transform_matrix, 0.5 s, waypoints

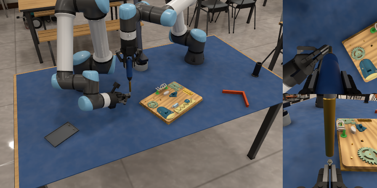R 364 -245 82, -33 88 -35, 94 35 0, 2. L 355 -220 286, -1 0 -100, 20 98 0, 32. Camera 1337 -579 925, -71 31 -63, 40 92 1
right matrix: -0.126 0.937 -0.327 0.364 0.332 0.350 0.876 -0.245 0.935 0.002 -0.355 0.082; gripper: 0.002
left matrix: -0.979 0.204 -0.006 0.355 0.204 0.979 0.003 -0.220 0.007 0.001 -1.000 0.286; gripper: 0.032

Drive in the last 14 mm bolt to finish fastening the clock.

right matrix: -0.127 0.937 -0.325 0.362 0.332 0.349 0.877 -0.242 0.935 0.004 -0.355 0.082; gripper: 0.001
left matrix: -0.979 0.204 -0.006 0.355 0.204 0.979 0.003 -0.220 0.007 0.002 -1.000 0.286; gripper: 0.000
